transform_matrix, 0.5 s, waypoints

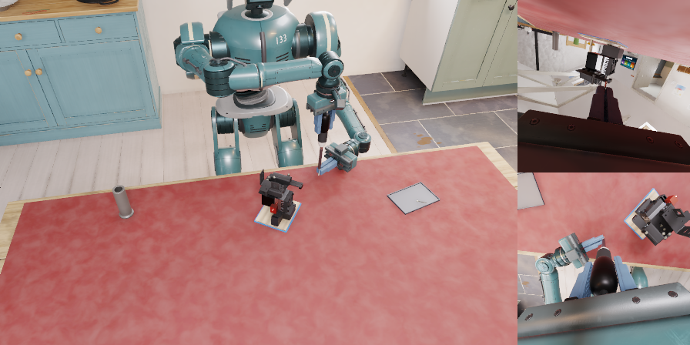R 355 149 266, 0 1 -100, 34 -94 0, 34. L 352 159 84, 50 -86 -5, 86 50 0, 3. Base. Camera 1342 -214 1029, -73 12 -68, 17 99 -1
right matrix: 0.941 0.338 0.005 0.355 0.338 -0.941 0.005 0.149 0.006 -0.003 -1.000 0.266; gripper: 0.034
left matrix: -0.024 0.864 0.502 0.352 0.039 0.503 -0.863 0.159 -0.999 -0.001 -0.046 0.084; gripper: 0.003
base: 0.000 0.000 0.000

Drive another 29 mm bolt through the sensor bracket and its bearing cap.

right matrix: 0.941 0.339 0.006 0.355 0.339 -0.941 0.004 0.148 0.007 -0.002 -1.000 0.260; gripper: 0.000
left matrix: 0.001 0.864 0.504 0.352 0.001 0.504 -0.864 0.158 -1.000 0.002 0.000 0.087; gripper: 0.006
